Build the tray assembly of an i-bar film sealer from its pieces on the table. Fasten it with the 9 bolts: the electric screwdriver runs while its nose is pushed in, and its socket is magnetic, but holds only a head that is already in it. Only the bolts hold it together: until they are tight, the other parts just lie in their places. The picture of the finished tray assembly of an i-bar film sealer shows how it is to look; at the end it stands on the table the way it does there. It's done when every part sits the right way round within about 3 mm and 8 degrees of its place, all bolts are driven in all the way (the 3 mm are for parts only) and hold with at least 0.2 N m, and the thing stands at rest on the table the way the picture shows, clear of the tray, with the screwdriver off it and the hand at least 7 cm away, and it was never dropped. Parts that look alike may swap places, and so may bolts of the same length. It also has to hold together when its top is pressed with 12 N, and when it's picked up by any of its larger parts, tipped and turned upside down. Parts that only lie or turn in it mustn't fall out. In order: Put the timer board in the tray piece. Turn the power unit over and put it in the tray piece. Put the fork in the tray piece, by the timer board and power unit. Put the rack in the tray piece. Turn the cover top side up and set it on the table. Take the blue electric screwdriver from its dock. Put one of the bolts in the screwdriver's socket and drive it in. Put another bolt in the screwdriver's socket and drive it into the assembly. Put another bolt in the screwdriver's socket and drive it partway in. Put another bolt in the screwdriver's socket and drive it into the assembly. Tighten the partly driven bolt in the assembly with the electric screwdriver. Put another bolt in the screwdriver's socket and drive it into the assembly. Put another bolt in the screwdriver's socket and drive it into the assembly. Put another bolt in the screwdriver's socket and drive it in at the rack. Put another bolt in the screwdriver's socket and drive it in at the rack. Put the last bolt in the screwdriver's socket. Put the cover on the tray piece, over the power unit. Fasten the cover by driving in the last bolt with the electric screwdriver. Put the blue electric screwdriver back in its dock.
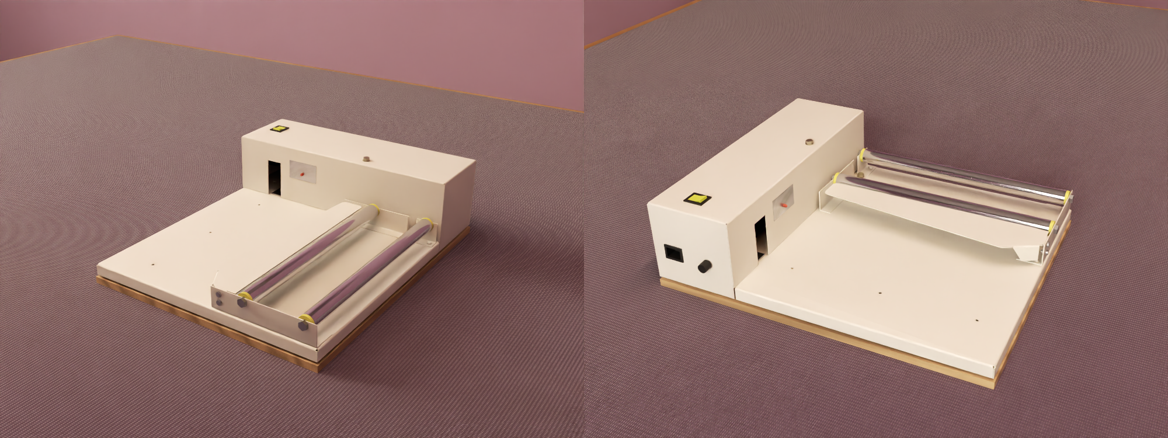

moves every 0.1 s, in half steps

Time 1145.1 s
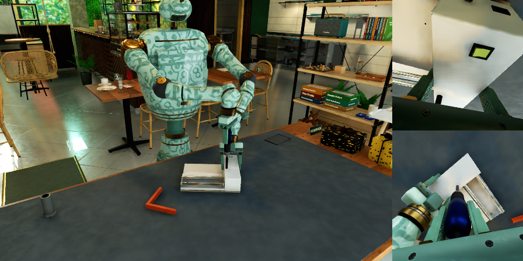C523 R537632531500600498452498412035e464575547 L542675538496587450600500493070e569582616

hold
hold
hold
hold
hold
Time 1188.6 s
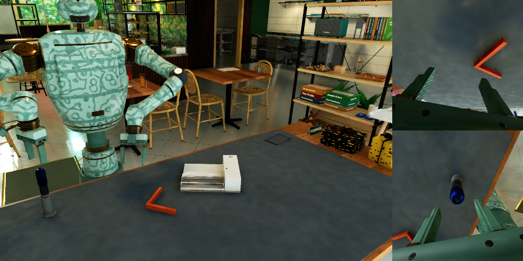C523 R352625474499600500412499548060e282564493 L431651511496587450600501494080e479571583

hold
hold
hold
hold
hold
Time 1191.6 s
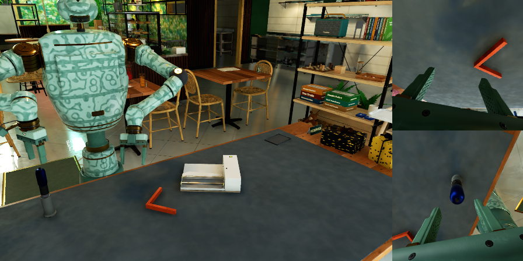C523 R352625474499600500412499548060e282564493 L431651511496587450600501494080e479571583

hold
hold
hold
hold
hold
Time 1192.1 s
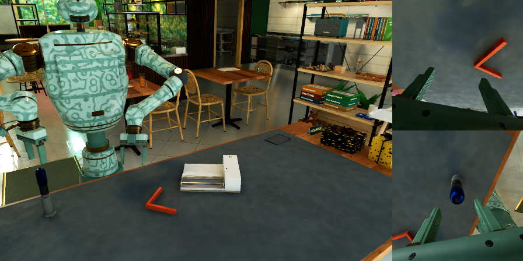C523 R352625474499600500412499548060e282564493 L431651511496587450600501494080e479571583

hold
hold
hold
hold
hold
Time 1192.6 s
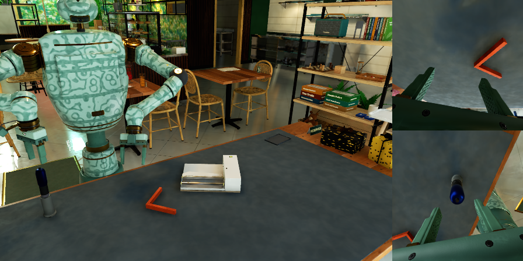C523 R352625474499600500412499548060e282564493 L431651511496587450600501494080e479571583

hold
hold
hold
hold
hold
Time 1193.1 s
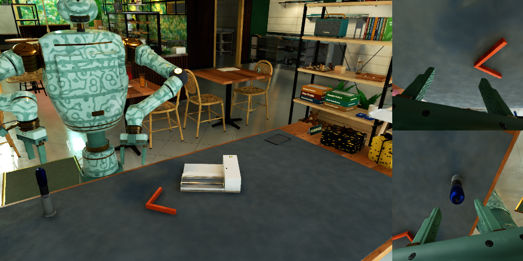C523 R352625474499600500412499548060e282564493 L431651511496587450600501494080e479571583

hold
hold
hold
hold
hold
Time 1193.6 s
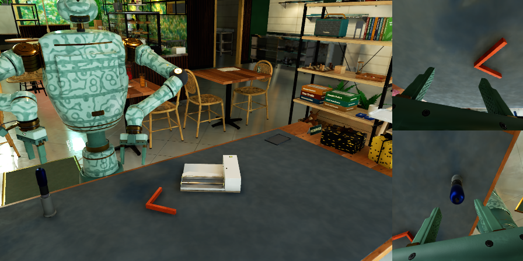C523 R352625474499600500412499548060e282564493 L431651511496587450600501494080e479571583

hold
hold
hold
hold
hold
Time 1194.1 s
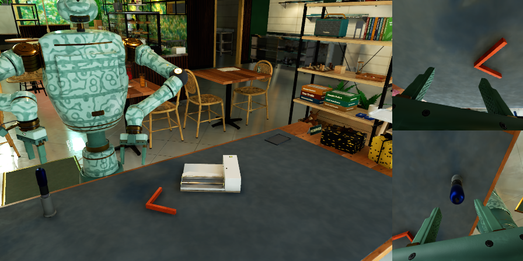C523 R352625474499600500412499548060e282564493 L431651511496587450600501494080e479571583

hold
hold
hold
hold
hold
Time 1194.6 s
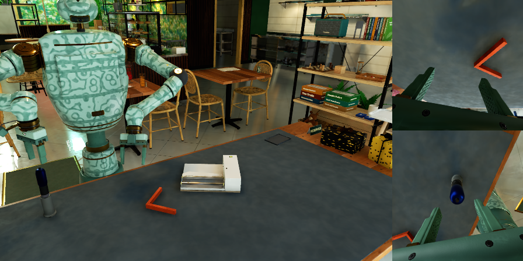C523 R352625474499600500412499548060e282564493 L431651511496587450600501494080e479571583

done
